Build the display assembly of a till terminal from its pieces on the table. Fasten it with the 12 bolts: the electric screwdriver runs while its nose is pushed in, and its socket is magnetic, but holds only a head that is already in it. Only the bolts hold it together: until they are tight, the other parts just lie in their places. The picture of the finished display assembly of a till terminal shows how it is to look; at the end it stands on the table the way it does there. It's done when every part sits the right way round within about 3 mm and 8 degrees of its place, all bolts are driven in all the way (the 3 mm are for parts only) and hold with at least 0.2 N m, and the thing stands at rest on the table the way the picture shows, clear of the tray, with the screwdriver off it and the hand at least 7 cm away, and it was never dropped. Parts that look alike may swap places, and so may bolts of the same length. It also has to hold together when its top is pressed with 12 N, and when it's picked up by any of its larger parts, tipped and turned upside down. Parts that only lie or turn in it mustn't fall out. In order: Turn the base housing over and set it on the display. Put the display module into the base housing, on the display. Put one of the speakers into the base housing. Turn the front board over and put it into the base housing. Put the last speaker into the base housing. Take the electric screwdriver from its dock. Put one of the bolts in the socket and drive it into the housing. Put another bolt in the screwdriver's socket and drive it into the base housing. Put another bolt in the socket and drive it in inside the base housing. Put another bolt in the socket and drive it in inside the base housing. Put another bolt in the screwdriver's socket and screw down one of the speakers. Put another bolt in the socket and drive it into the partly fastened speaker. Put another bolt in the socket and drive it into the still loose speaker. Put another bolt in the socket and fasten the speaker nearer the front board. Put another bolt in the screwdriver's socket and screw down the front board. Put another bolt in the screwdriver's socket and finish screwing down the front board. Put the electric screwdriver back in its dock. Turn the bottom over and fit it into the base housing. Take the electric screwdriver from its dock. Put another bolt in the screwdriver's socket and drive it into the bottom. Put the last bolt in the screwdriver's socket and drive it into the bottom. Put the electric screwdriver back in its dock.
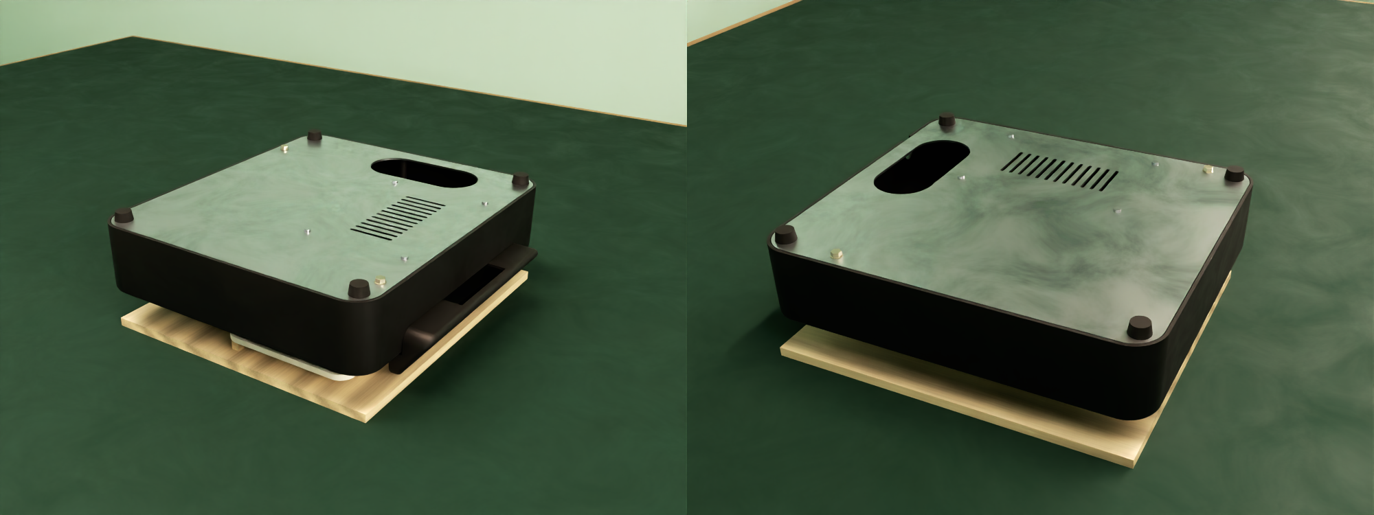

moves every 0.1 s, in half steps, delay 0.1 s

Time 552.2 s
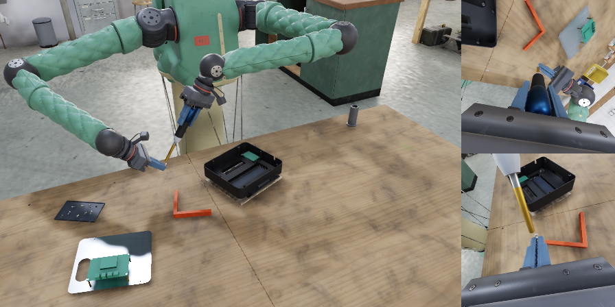C535 R438694516569567528539497408002e304626577 L459658525450584479441449437034e600603591

R501488507
R505488504
R505488504
R505490504
R502492505
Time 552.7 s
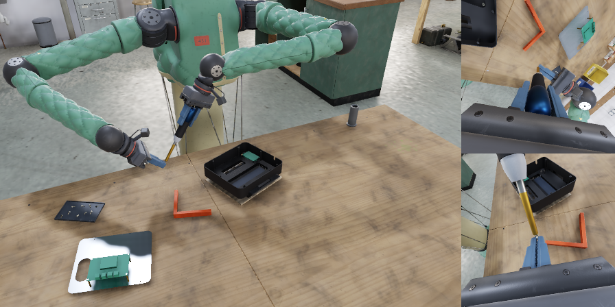C535 R438692517569568527539496408002e304625577 L459658525450584479441449437034e600603591

hold
R499496502
R502496501
hold
R504496502
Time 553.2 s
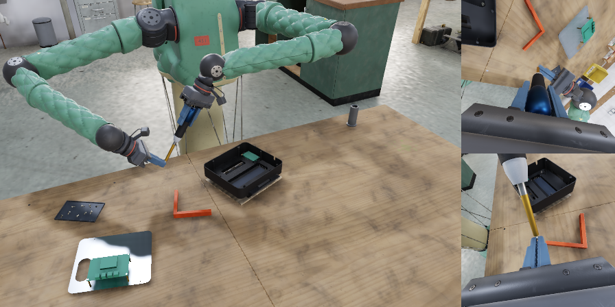C535 R438692517569568527539496408002e304625577 L459658525449584479441449437034e600603591

hold
R500496504 L500494504496508498500
R500494504 L500494504489522495500
L501494503479536493500e492502494
Re509514491 L503496503472548489500
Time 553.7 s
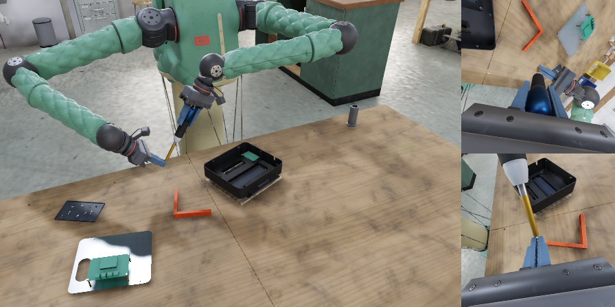C535 R438692518569568527539496408001e304624577 L459657525450584480433447448034e600602591

L502496505470552488500
L500498504469554486500
L499490502469554486500e490496493
L500496504470552488500
L503496503470552488500
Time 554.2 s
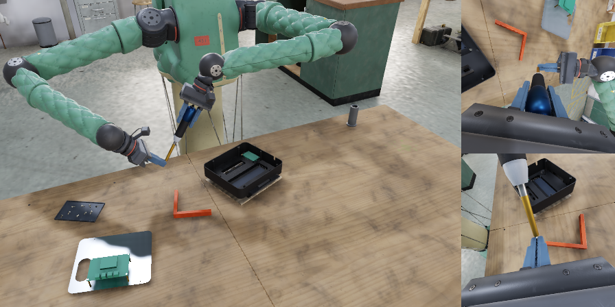C535 R438692518569568527539496408001e304625578 L459657525450585480414449496034e600602590

L503496503472552489500
L501496503476544491500
L501496503482534492500
L500494504489520495500
L500494504494508499500
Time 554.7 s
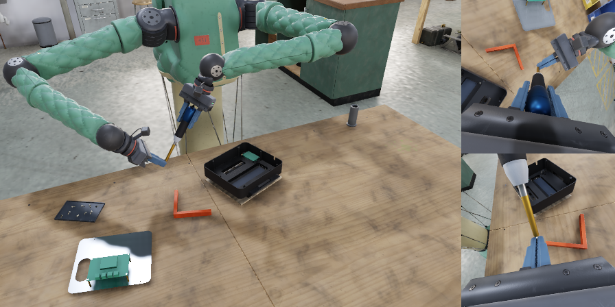C535 R438692518569568527540496408001e304625577 L458657524451585481418463544034e600603590

hold
hold
hold
L501496503
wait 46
R501498503499500502514
R501498503499500502507
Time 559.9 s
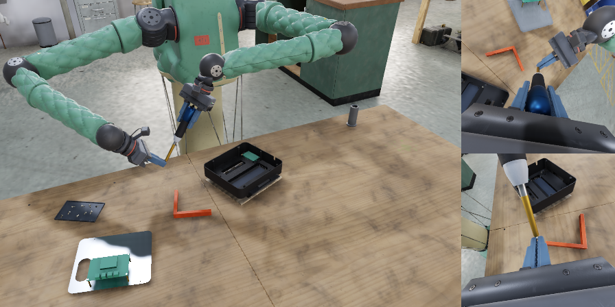C535 R438692518569568527539496408002e304625577 L458657524451585481420465548034e600603591

hold
hold
L503492503
L514480509
L529468513502500496500
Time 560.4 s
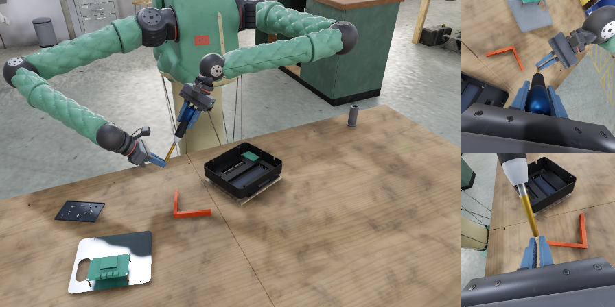C535 R438692518568568527540496408007e304625577 L458657524451585481420464548034e600603591

L560470519504500491500
L587480522507500485500
L601492525507502481500
L605498526508502477500e538472533
L605500526510500478500
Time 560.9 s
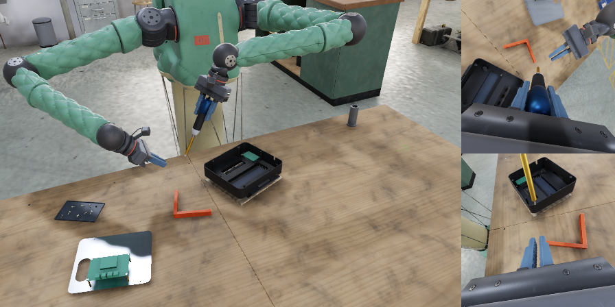C535 R438692518568568527540496408007e304625577 L476652529460590485417471547034e610597599

L604498524510500478500
R501498503 L604498524510500478500
L607498525510500478500e530474536
L605500526510500478500
L607500525508500477500
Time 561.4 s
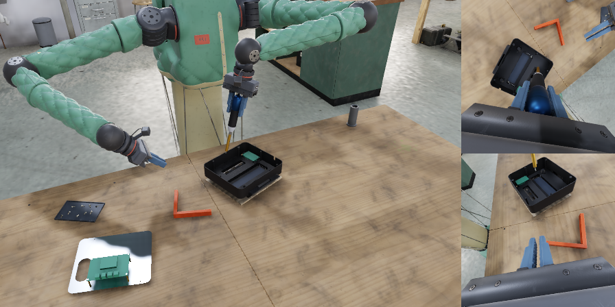C535 R438692517568568527539496408007e304625577 L505653535480598494412485545034e621588610

L602508523508500477500
L591522522509500480500
L565544517506500487500e511512510
L535562510503500493500
L517572506
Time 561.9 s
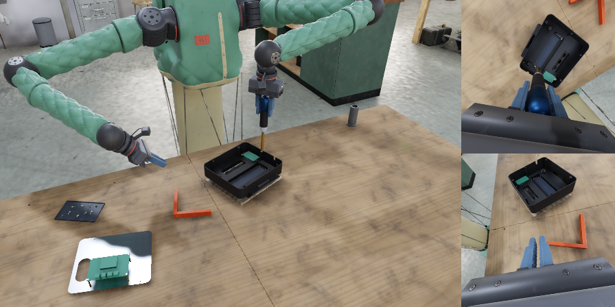C535 R438692518568568527539496408007e304625577 L530661541498600502410498545034e630587620

L507574503
L501556503
L500540504
L501522503
L501512503
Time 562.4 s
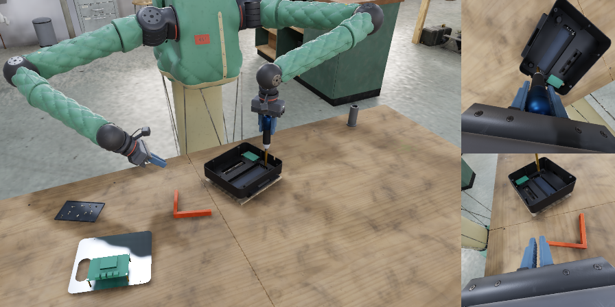C535 R438692517568568527540496408007e304625577 L532678541499600502410498544034e630596618

hold
L501498503
hold
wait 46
L501496503
L501502503
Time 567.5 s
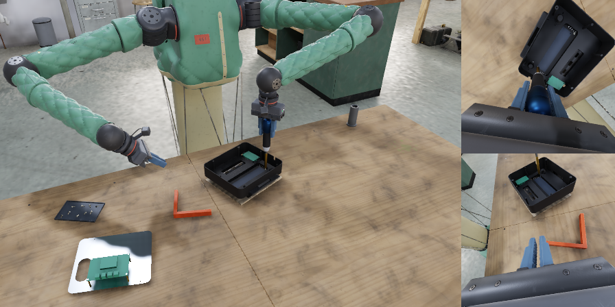C535 R438692518568568527540496408007e304625577 L532679541499600502410498544034e630596618

L501506503
L501506503e492504490
L501504503
L501500503
hold
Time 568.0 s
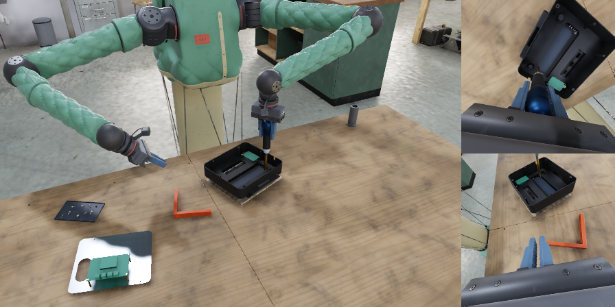C535 R438692518568568527540496408007e304625577 L532682541499600502410498544034e629597618

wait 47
L501498503
hold
L503500503
hold
L501498503
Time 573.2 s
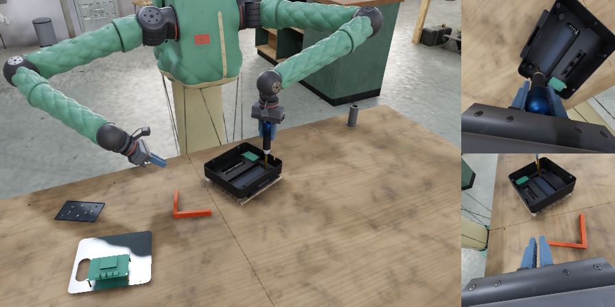C535 R438692518568568527540496408007e304625577 L532683541499600502410498544034e630597618

hold
hold
L501498503
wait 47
R509492504 L501500503
R523480508500504504500 L501504503
R540468514500508509500 L501508503
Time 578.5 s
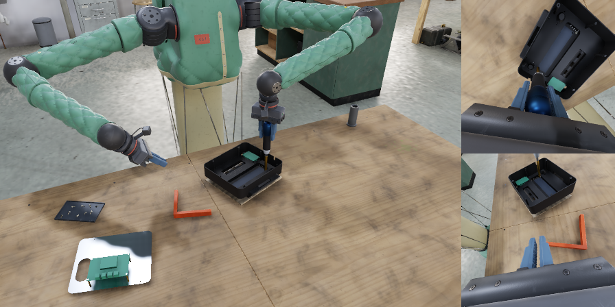C535 R441690518568569526538497408007e305625576 L532683541499600502410498544034e629598618

R557460520499512511500 L501508503
R572460525499516513500 L501508503
R579466525498518514500
R582474527498520514500
R586480529498520514500
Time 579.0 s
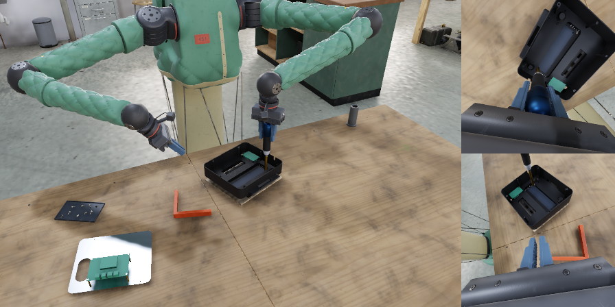C535 R460682524562577515524500403007e313628567 L532684541499600502410498544034e629598617

R591486531498522514500e570524433
R591494531498524514500 L503506503
R593498532498524514500 L503506503498500499500
R591504531496524514500
R588512530497522512500
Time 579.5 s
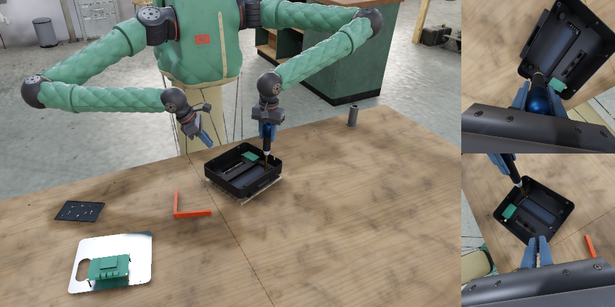C535 R483681531553585503505500400007e329634553 L532684541499600502410498544034e629598617

R579530525496520509500
R560546519497514507500
R544560514497510505500e557536478
R527568508
R515574505
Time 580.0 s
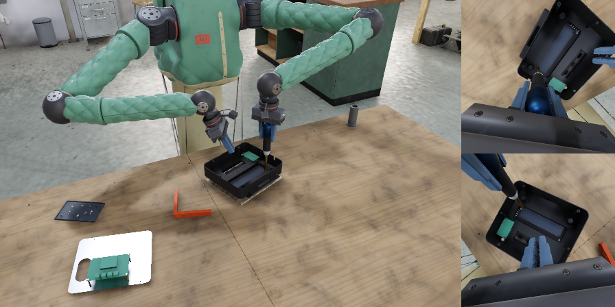C535 R500693536546588493490497401007e349644542 L532684541499600502410498544034e629598617

R509574504
R507574503 L501506503
R507562503 L501506503
R505544503500502500500e515520500
R504524502
